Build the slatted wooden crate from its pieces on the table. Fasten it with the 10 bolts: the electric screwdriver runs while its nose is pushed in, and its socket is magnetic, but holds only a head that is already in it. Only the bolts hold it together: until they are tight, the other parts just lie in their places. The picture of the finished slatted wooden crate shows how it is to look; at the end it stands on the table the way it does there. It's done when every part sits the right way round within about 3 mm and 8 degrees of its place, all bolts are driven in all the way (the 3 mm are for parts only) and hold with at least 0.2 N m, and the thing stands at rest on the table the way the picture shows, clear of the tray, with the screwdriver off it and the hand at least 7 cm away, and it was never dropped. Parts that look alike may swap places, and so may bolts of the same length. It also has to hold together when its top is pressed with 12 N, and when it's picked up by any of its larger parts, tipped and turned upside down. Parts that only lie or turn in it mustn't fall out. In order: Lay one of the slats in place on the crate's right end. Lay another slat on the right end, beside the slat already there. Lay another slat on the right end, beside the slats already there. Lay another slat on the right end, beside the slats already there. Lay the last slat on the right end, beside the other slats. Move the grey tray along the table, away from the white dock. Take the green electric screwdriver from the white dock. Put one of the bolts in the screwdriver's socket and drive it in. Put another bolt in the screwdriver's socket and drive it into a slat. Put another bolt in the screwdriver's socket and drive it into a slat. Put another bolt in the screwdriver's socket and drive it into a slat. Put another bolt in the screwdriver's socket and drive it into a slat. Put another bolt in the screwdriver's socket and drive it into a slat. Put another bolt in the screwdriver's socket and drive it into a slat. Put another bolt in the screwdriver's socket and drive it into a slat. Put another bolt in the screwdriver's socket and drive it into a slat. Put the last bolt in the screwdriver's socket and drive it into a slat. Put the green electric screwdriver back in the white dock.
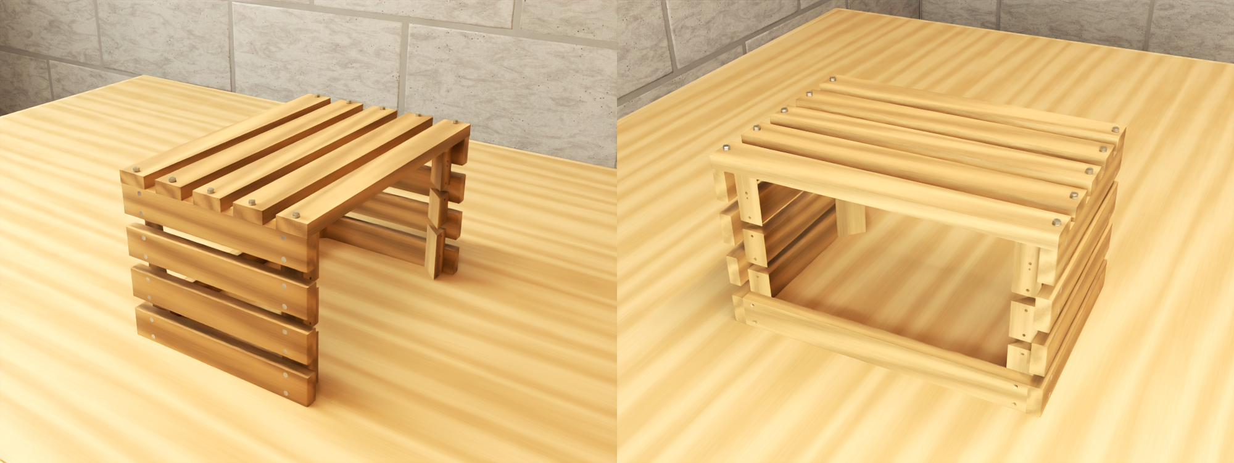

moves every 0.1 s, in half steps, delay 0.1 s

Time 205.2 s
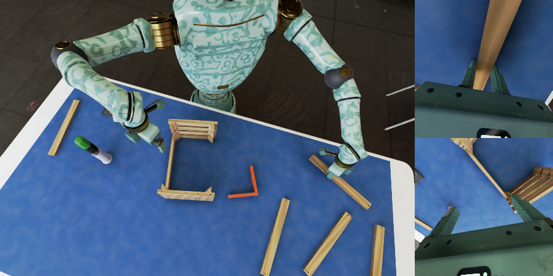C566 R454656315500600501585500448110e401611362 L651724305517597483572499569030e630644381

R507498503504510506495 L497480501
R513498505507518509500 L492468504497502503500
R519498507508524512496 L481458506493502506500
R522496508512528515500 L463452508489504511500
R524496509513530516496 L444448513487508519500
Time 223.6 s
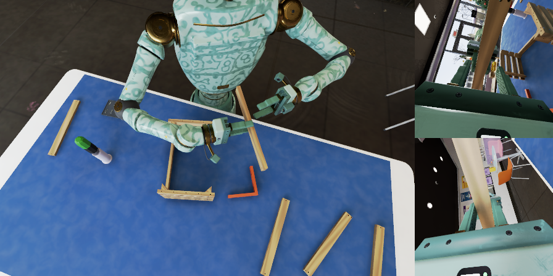C566 R541644327598499521501600500030e427661351 L550645341411506455504600505053e651650418

R474502497498488506500 L554510509516490474500
R479506499496480511500 L559510507517488470500
R484508503495474513500 L561512508518488468500
R486508503494470515500 L561510508520488469500
R488512504492468516500 L559510507521488472500
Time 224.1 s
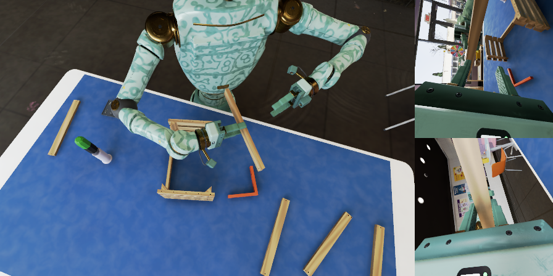C566 R535645326593508537493600496030e429656347 L565649343421535449528594521053e656635427

R489512502489468517500 L559510507521488472500
R489512502489466517500 L560510510522488470500
R486510503488466515500 L562508510524488470500
R486510503488468515500 L562508510523486472500
R487512501486468514500 L562508510523488472500
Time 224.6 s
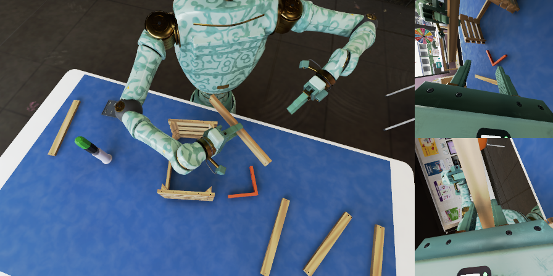C566 R532649327577523560482597485030e437648340 L580651345439561451546579541053e657629430

R487512501487466512500 L562508512525488473500
R487512501487466512500 L562510512527488474500
R485510499485466512500 L560508512526488476500
R485512499483466511500 L559506513526488476500
R485512499482466508500 L561508514527488474500e499480480
